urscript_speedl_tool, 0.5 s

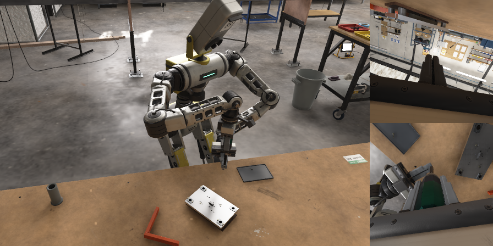R 192 710 885, 3 100 -1, -30 0 -95, 35. L 192 836 895, -7 12 -99, 100 0 -7, 2. Base. Camera 925, 1 57 82, 100 -2 0

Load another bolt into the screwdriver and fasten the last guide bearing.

speedl(in_tool([-0.002, -0.001, 0.015, 0.00, 0.00, 0.00]), a=5) # right
rq_move(197) # right
speedl(in_tool([-0.001, 0.000, 0.000, 0.00, 0.00, 0.00]), a=5) # left
rq_move(255) # left
set_base([0.000, 0.000, 0.000])
